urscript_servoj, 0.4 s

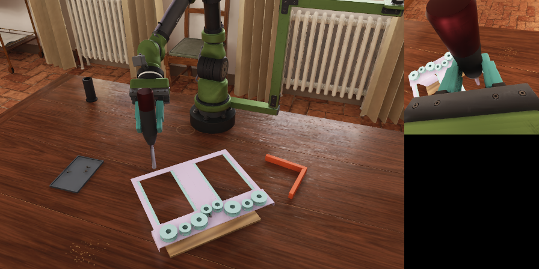R joints 4 -4 -13 131 78 38 58, 431 -11 1009, 79 33 -52, 39 -92 0, 38. Camera 1028 359 1478, -76 -30 -58, -35 93 -1
servoj([0.0728, -0.0659, -0.2326, 2.2853, 1.3696, 0.6719, 1.0126])
rq_move(153)

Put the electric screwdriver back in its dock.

servoj([0.1976, -0.1378, -0.3456, 2.3331, 1.3329, 0.6362, 1.0590])
rq_move(180)
